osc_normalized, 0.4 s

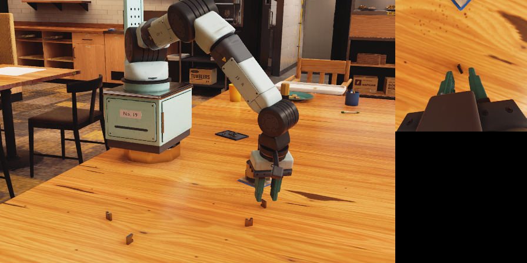R 470 -269 40, -13 22 -97, 86 52 0, 30. Camera 705 -1314 498, -36 89 -27, 93 38 1

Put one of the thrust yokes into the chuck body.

[0.036, -0.014, -0.045, 0.001, -0.001, 0.320, 0.47]
